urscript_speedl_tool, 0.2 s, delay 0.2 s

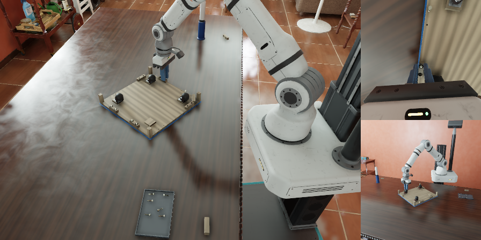R -70 740 1083, 0 100 0, -50 0 -87, 14. Base. Camera 776, 0 68 73, 100 0 0

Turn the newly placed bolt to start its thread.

speedl(in_tool([0.000, 0.000, -0.004, 0.00, 0.00, 0.00]), a=5)
rq_move(234)
set_base([0.000, 0.000, 0.00])
